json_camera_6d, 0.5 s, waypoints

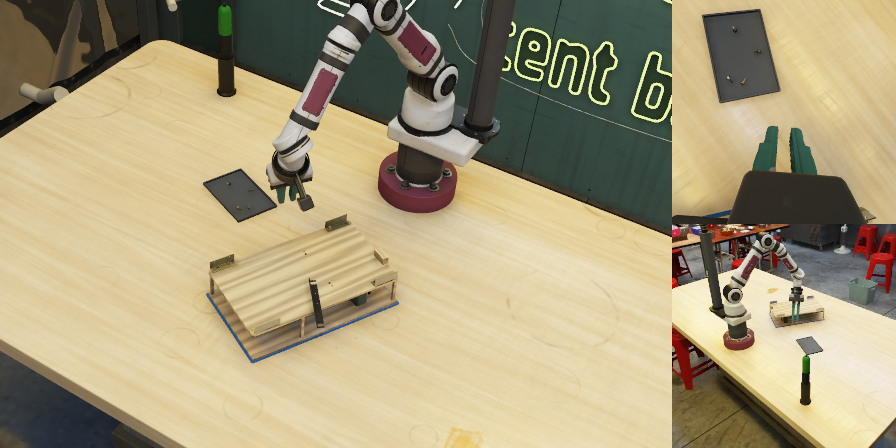R -98 -55 1883, -9 35 93, 96 -23 18, 12. Camera 1301, 5 -75 -66
{"arm": {"position": [-0.098, -0.055, 1.883], "rotation": [-0.278, -0.907, 0.315, 0.956, -0.230, 0.182], "gripper": 0.012}}

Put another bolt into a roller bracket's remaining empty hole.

{"arm": {"position": [-0.180, -0.054, 1.960], "rotation": [0.053, -0.987, 0.153, 0.998, 0.054, 0.007], "gripper": 0.012}}
